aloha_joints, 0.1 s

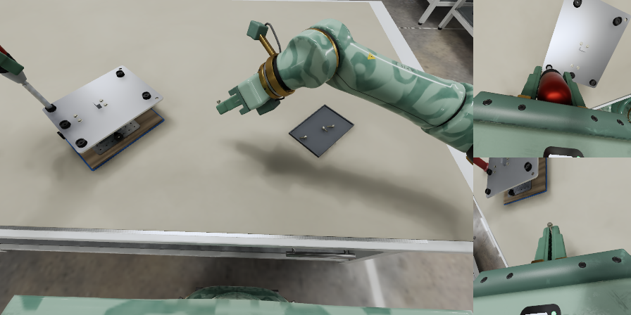R joints 81 29 -71 106 -122 66 1, 524 36 110, 16 70 -70, 81 -49 -31, 3. L joints 104 75 -74 95 129 -108 21, 541 434 198, 24 -15 -96, -56 -83 -1, 36. Torso joints 199. Base. Camera 197 2 455, 51 1 -86, 3 -100 0
[1.816, 1.303, -1.295, 1.657, 2.256, -1.887, 0.363, 0.33, 1.409, 0.508, -1.244, 1.852, -2.121, 1.150, 0.014, 0.02, 0.199, 0.000, 0.000, 0.000]

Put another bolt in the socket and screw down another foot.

[1.809, 1.302, -1.298, 1.652, 2.256, -1.880, 0.357, 0.00, 1.362, 0.457, -1.220, 1.844, -2.150, 1.031, -0.028, 0.00, 0.199, 0.000, 0.000, 0.000]
